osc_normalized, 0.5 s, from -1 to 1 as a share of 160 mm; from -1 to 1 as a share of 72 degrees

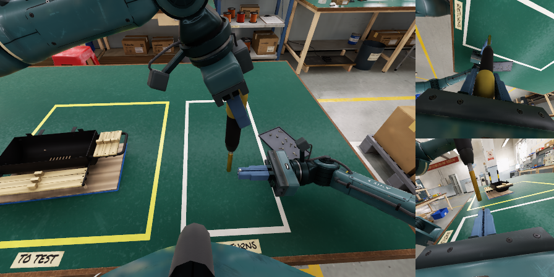R 399 -109 73, 1 100 2, 100 -1 -2, 2. L 395 -78 269, 4 -42 -91, 99 10 0, 35. Base. Camera 110 -5 492, 70 -4 -71, -6 -100 0

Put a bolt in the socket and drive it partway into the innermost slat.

[-0.004, 0.088, -0.005, 0.007, -0.004, -0.002, 1.00, -0.003, 0.004, -0.013, 0.000, 0.000, 0.000, 1.00, 0.000, 0.000, 0.000]
